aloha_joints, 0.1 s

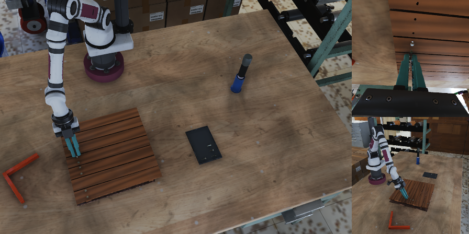R joints 34 37 115 56 20 -98, 404 -191 57, 41 4 -91, -3 100 3, 6. Camera 1003 -117 1210, -47 24 -85, 32 94 8
[0.585, 0.650, 2.002, 0.984, 0.352, -1.711, 0.08]

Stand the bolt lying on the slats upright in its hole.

[0.585, 0.656, 2.003, 1.006, 0.347, -1.731, 0.00]
